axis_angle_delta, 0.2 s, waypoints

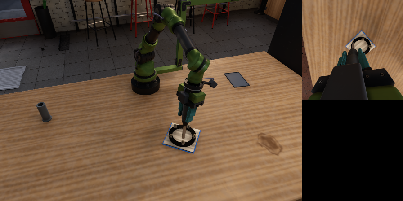R 478 45 192, 6 -15 -99, -95 -32 -1, 34. Camera 1023 -227 782, -74 19 -65, 26 96 -2

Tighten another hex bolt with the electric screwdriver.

position: 0.0 0.1 -0.9; gripper: 0.0
